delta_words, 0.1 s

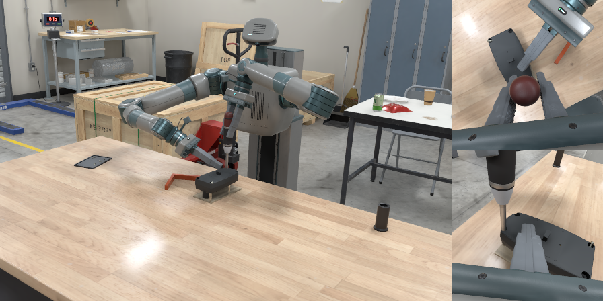R -8 631 1740, 85 47 -24, -27 0 -96, 0. L 20 512 1775, -29 94 -21, -56 1 83, 33. Camera 730, 1 31 95, 100 -3 0

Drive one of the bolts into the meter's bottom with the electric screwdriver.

R right 2 down 12 near 1 tipaway 0 open 1 L down 8 tipaway 0 close 18
